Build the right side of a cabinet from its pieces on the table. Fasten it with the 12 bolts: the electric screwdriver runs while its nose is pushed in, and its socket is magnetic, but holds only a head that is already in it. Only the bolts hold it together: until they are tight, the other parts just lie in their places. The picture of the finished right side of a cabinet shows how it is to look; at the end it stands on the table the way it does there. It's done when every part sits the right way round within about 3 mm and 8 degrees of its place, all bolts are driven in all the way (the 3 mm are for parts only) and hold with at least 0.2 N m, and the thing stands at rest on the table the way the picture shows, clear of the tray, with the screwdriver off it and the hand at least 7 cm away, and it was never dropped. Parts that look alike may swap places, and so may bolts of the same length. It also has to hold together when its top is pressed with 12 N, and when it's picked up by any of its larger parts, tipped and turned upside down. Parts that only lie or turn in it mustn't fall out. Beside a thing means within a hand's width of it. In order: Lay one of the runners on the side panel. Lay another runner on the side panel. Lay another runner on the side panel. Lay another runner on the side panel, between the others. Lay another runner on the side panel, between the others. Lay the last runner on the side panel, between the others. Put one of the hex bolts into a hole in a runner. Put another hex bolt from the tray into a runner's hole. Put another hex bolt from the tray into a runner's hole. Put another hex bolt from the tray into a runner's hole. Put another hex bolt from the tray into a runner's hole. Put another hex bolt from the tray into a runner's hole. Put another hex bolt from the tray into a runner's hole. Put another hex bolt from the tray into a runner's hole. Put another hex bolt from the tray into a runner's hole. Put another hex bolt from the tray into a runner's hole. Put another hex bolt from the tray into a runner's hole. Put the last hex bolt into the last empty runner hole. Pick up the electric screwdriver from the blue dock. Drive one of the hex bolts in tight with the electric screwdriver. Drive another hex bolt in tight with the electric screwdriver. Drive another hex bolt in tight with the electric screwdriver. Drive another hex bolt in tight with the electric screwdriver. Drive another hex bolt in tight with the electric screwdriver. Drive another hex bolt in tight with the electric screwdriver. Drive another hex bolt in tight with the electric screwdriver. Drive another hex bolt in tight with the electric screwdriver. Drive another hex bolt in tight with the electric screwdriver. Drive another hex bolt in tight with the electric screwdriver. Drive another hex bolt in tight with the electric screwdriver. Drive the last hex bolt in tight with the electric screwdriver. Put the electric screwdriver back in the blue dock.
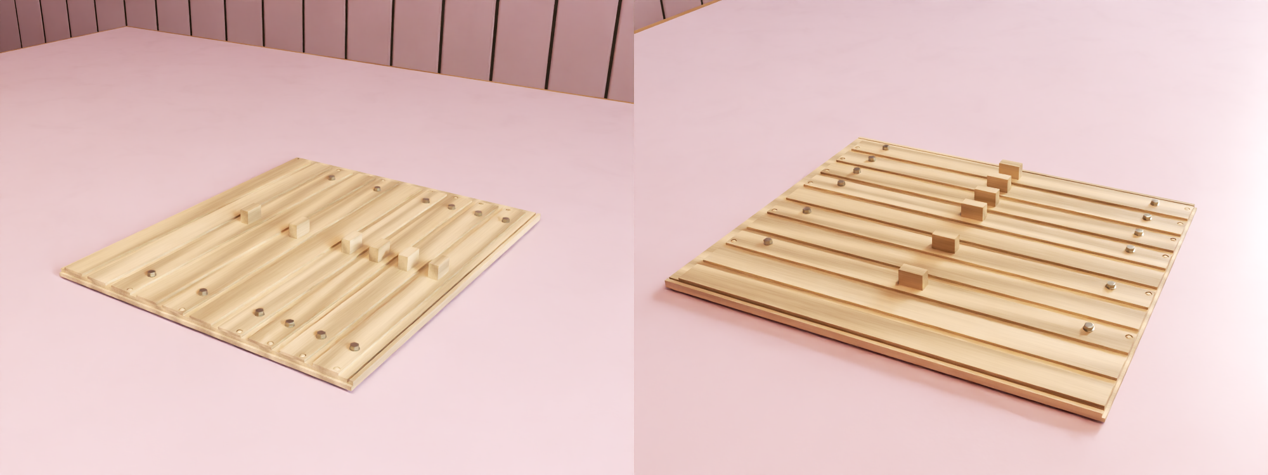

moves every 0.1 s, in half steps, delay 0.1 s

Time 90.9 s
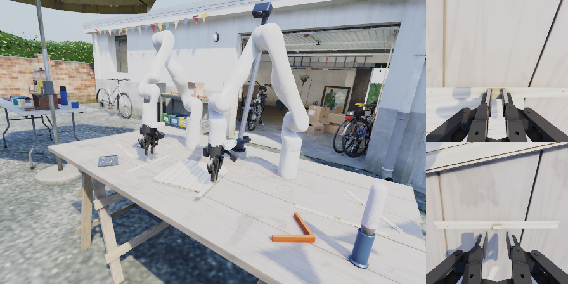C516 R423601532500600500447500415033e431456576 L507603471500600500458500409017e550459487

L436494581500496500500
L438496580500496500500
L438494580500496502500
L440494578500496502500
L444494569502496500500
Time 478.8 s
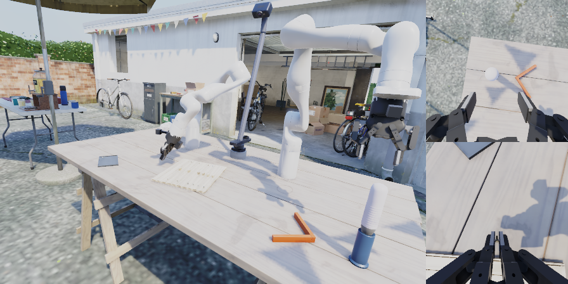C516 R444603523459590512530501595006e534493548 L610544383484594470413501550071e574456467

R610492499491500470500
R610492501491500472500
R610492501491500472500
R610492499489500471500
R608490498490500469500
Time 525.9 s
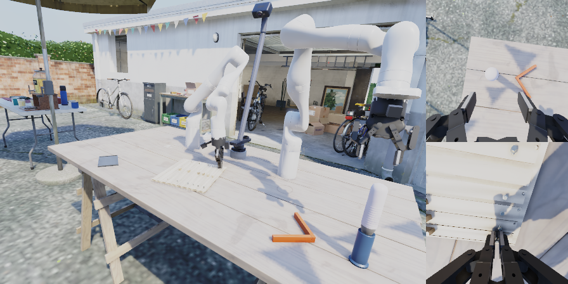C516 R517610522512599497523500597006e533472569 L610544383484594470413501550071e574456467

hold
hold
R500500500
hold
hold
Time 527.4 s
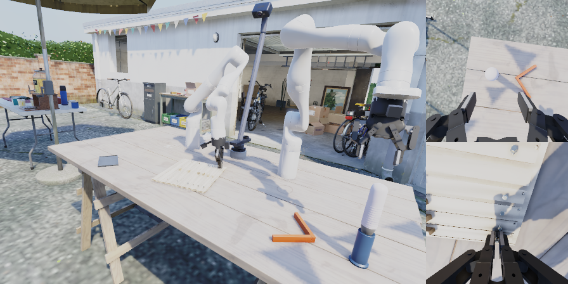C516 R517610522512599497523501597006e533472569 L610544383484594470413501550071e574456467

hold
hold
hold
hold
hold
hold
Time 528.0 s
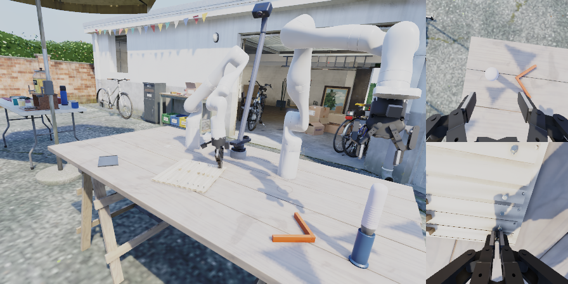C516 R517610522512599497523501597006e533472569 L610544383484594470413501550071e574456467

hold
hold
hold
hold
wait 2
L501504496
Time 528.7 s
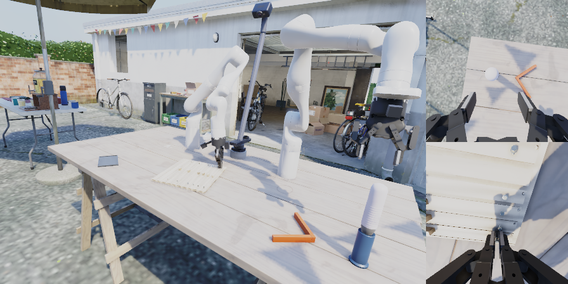C516 R517610522512599497523501597006e533472569 L610544383484594470413501550071e574456467

R500500500500500500515 L500512492
R500502500500500500506 L499524484
L498536477500500500495
L497548471
L492558468498500500489
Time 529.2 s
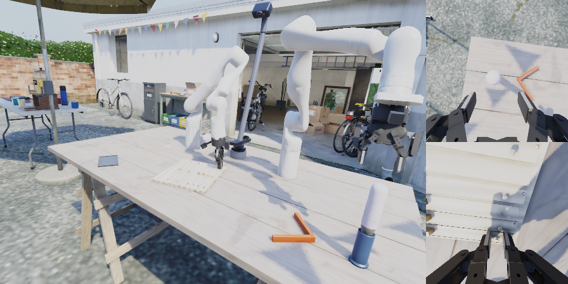C516 R517610522512599497523501597019e533472569 L610549380484594470413501550071e574458463

R500496500 L491562470e485532461
R500492500 L490562478500498500497
R500484500500498500500 L491554484
R500476500 L492542488
R498470500500492500500 L496528491
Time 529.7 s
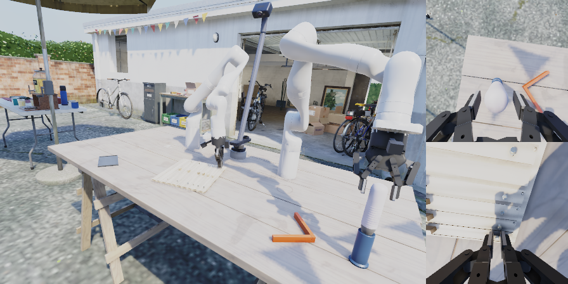C516 R517609522512599497523501597012e533471570 L608564373484594471413501549056e571466453

R494472499502484502500 L497516495498500500460
R488480498501472504500 L499508496498500500460
R484488497501462504496e491496496 L498504500500502500460
R478496498501454504500
R478500498499450506500
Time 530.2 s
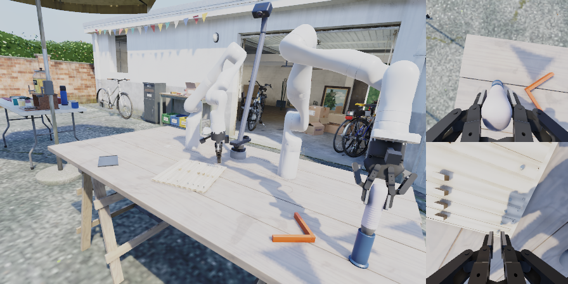C516 R515603521510599499503501600010e530467572 L607568372484594470413501549036e571468451

R478500496499448506500
R478500496499448506500
R478500498499448504500e485494491
R478498498497448504500
R478498498497446504500
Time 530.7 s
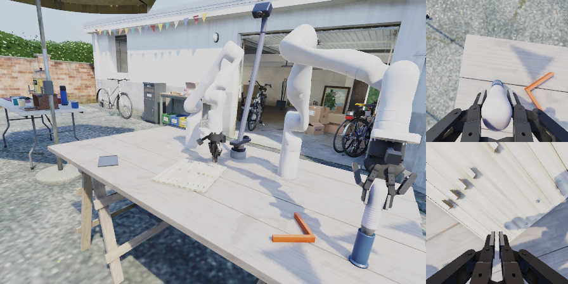C516 R509603520505600502457500590006e525466569 L607568372484594470413501550036e571468451

R478500496497446504500
R478500496500448502500
R478498496498448502500
R478500498498448502500e476490496
R478502500498448502500
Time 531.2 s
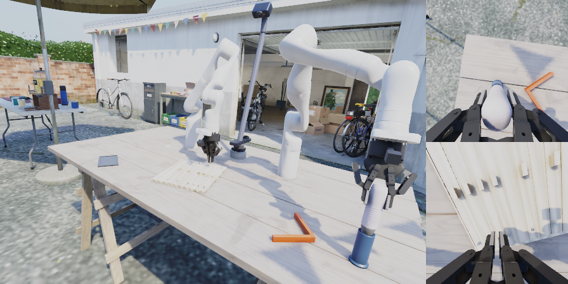C516 R503602518502600502419501558006e518463567 L607568372484594470413501550036e571468451

R476500497498448502500
R478498496498448502500
R478500496496448501500
R478500496494450501500
R478500498492450500500
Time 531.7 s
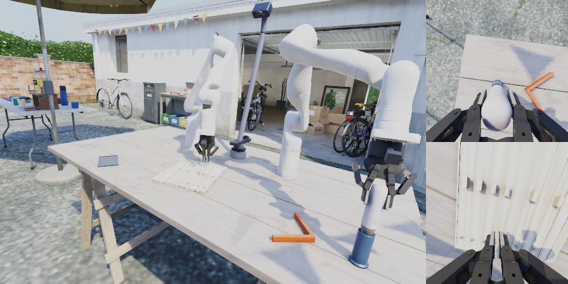C516 R497602517500600500401500513006e511460565 L607568372484594470413501550036e571468451

R480498496490452500500e466484506
R480500496488454500500
R483498495486456499500
R482498497488460500500
R484498499488462498500
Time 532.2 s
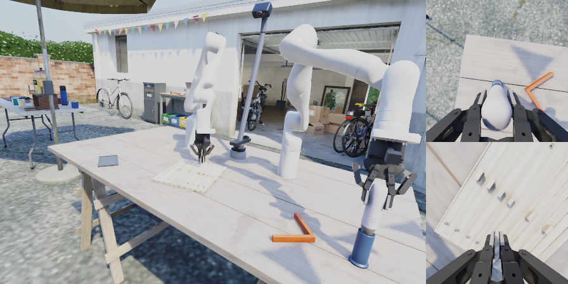C516 R492602516502599490405499469006e500456566 L607568372484594470413501550036e571468451

R486498497489462496500
R484500497489464494500
R486498497491466494500
R486500499491466494500
R486498497491466492500
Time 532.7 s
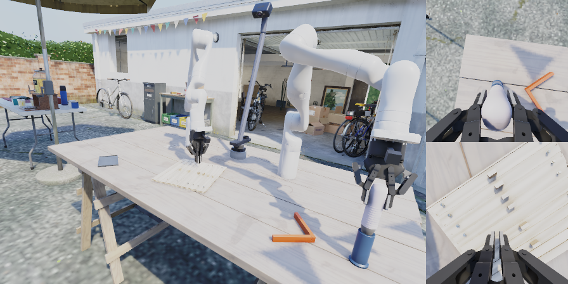C516 R488602515510598482421497439006e482453565 L607568372484594470413501550036e571468451

R484500497491466492500
R486498497491466492500
R488500500492466490500
R486500497490464488500
R484502497491464484500
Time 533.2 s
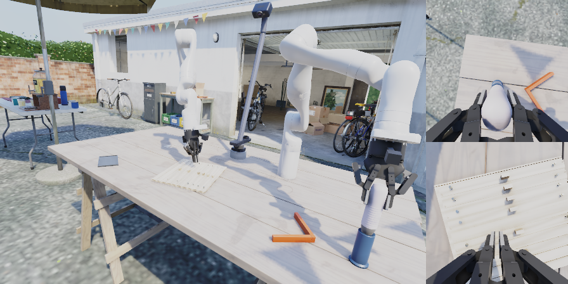C516 R485602515522595480444495417006e461454564 L607568372484594470413501550036e571468451

R484502497491464482500
R484500497490462480500e383540506
R486500499490460476500
R486500497491460472500
R486500497493460470500
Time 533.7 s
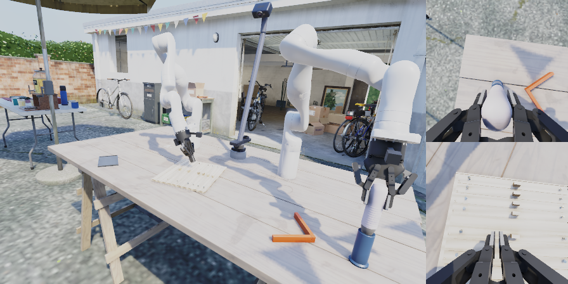C516 R482601514543589483475493403006e432462565 L607568372484594470413501550036e571468451

R484500497495460471500
R484504499497462473500
R487512502501466476500
R491518502502472480500e460570466
R493524503503480484500
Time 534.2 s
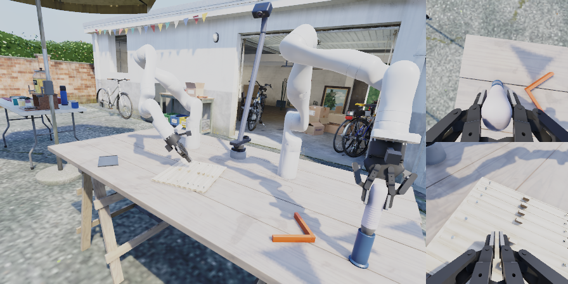C516 R478602514566575498508491401006e409480562 L607568372484594470413501550036e571468451

R496524501504488491500
R500520502
R502514500
R500516500
R500516500
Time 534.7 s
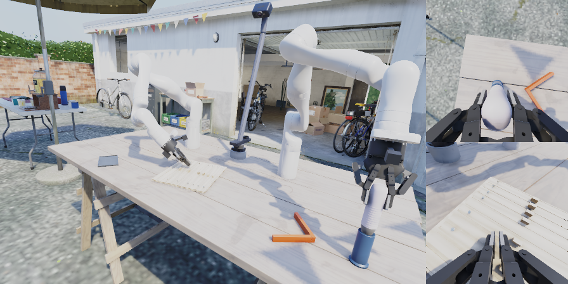C516 R477607514571570507517492402006e405490557 L607568372484594470413501550036e571468451

R500514500
R500510500
R500510500
R500512500
hold
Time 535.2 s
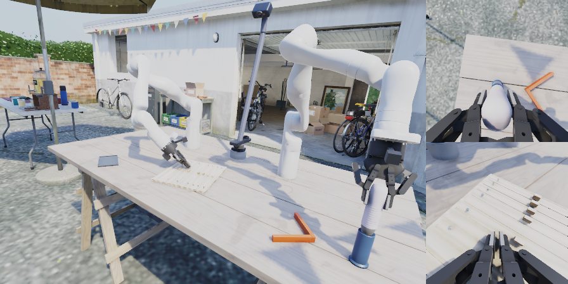C516 R477609514571570507517492402007e404492556 L607568372484594470413501550036e571468451

R500514500
hold
hold
hold
hold
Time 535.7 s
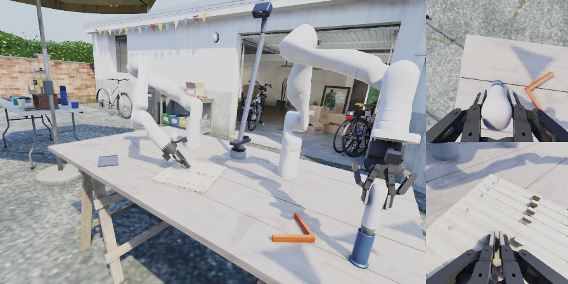C516 R477609514572570507517492402007e404492556 L607568372484594470413501550036e571468451

hold
hold
hold
hold
hold
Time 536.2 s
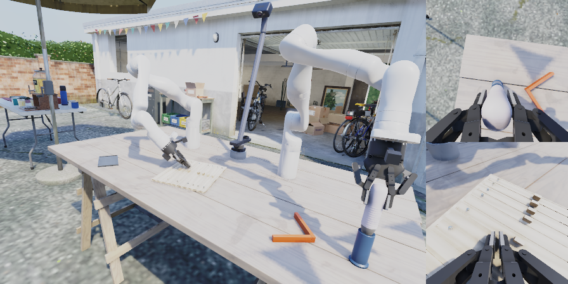C516 R477609514572570507517492402007e404492556 L607568372484594470413501550036e571468451

hold
hold
hold
hold
hold
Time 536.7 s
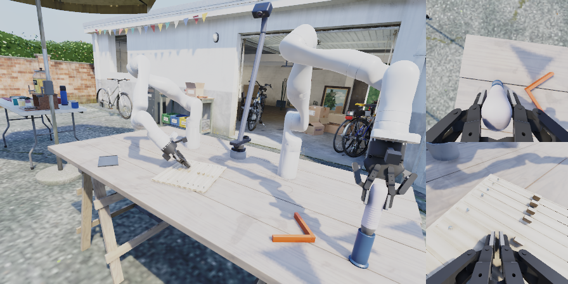C516 R477609514572570507517492402007e404492556 L607568372484594470413501550036e571468451

hold
hold
hold
hold
hold
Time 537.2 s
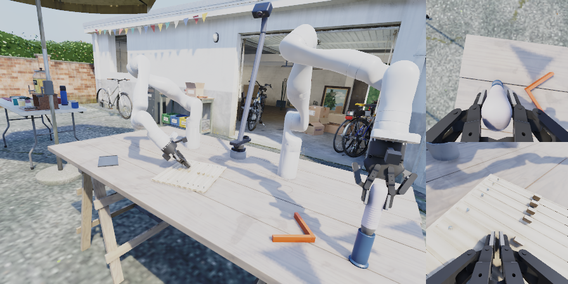C516 R477609514572570507517492402007e404492556 L607568372484594470413501550036e571468451

hold
hold
hold
hold
hold
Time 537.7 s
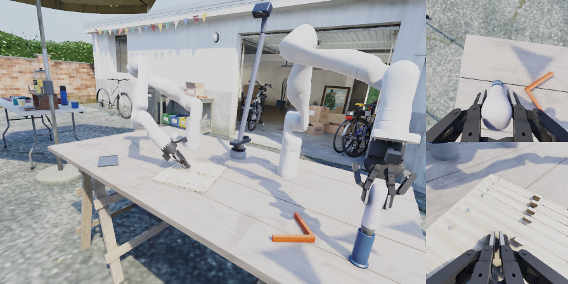C516 R477609514572570507517492402007e404492556 L607568372484594470413501550036e571468451

hold
hold
hold
L498502500
L498496500
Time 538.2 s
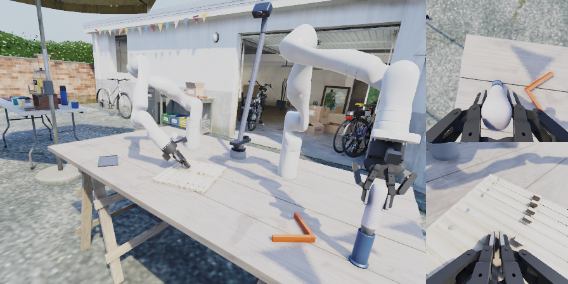C516 R477609514572570507517492402007e404492556 L607568372484594470413501550036e571468451

L498488500
L500466500
L500438500
L504414499
L500406500
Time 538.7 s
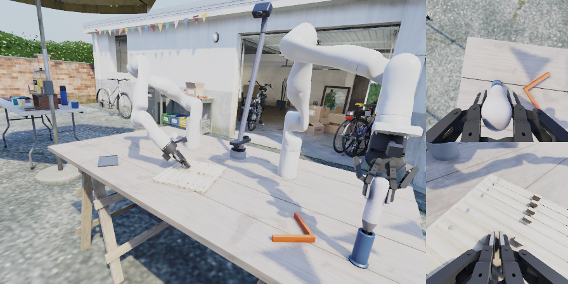C516 R477609514572570507517492402007e404492556 L607562372484594470413501550036e572466453

L495400505e506476532
L487408516
L471428535500504502500
L459450553500508502500
L446474571500516500500
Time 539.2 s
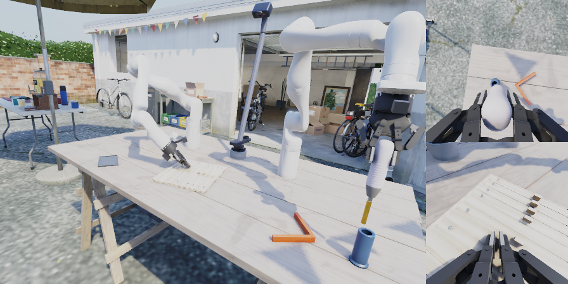C516 R477609514572570507517492402007e404492556 L604539375483594470414501550036e573459463

L440488580500522498500
L436502588500530500500e502464586
L434508589500536500500
L434510589502538500500
L432508589502540500500
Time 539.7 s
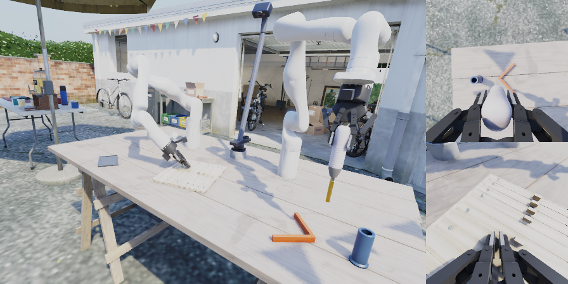C516 R477609514572570507517492402007e404492556 L588537396477594474427501569036e572448486

L434508587502540500500
L434510589502538500500
L434510589502538500500
L434510589500538500500
L434510587500538500500
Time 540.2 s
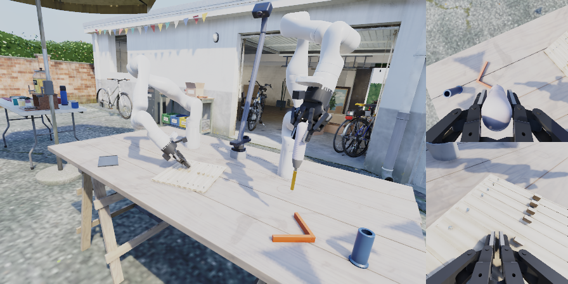C516 R477609514572569507517492402007e404492556 L570540419470594484456501590036e585441506

L434510589500538500500
L434510589502540500500
L434510589502540500500
L434508589500538500500
L434508589500538500500
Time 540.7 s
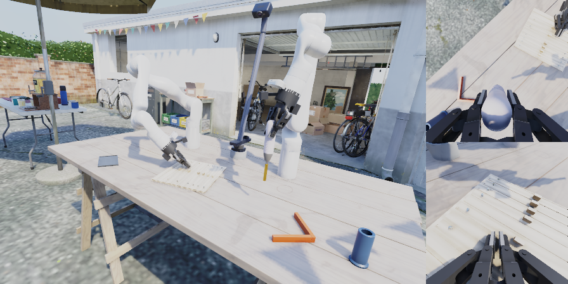C516 R477609514572569507517492402007e404492556 L552544442466594496490501600036e604439513

L436508588500538500500
L436510590502538500500
L436510588502538500500
L434510587500538500500
L434510589500538500500
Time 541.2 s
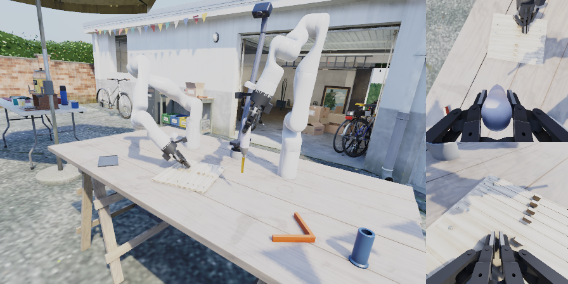C516 R477609514572570507517493402007e404492556 L534547465467594508525501597036e606439513

L436510590500538500500
L436510590502540500500
L436510588502538502500e439504521
L436510588500538502500
L436510588500538500500
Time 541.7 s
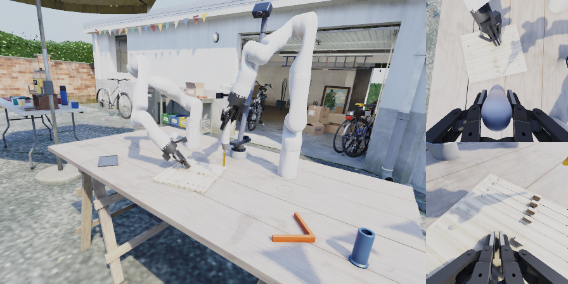C516 R477609514572570507517493402007e404492556 L516550489472594519558501582036e593440516

L434510587500538500500
L436510588502538500500
L436510588502538500500
L434510587500538500500
L434510587500538502500
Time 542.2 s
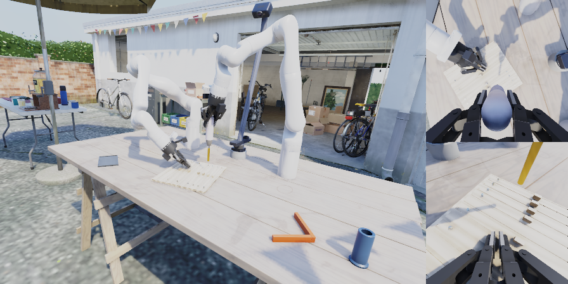C516 R477609514571570507517493402007e404492556 L498554512481594527583500556036e575444523

L437512586502538502500
L440514582502536500500e431532532
L447518575500532500500
L459520557502524502500
L472522538502516502500
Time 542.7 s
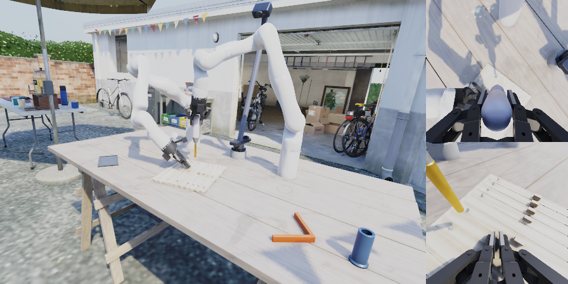C516 R477609514571570507517493402007e404492556 L481558534491594532597500526036e557452531

L485518515
L495512505500502500500
L498504498
hold
hold
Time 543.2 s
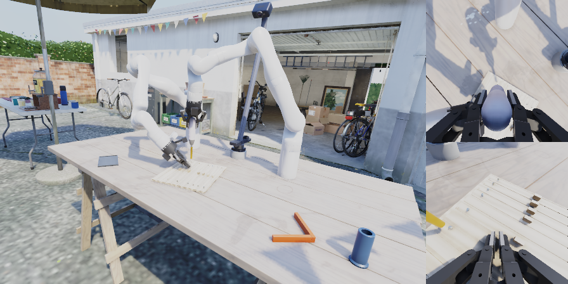C516 R477609514572570507517492402007e404492556 L477562539493594533598501518036e551455532

hold
hold
hold
hold
hold
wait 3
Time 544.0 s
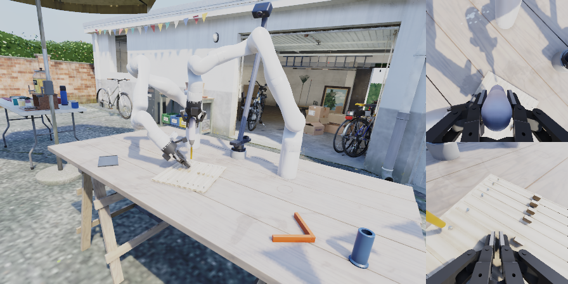C516 R477609514572570507517492402007e404492556 L477562539493594533598501518036e551455532

hold
hold
hold
hold
hold
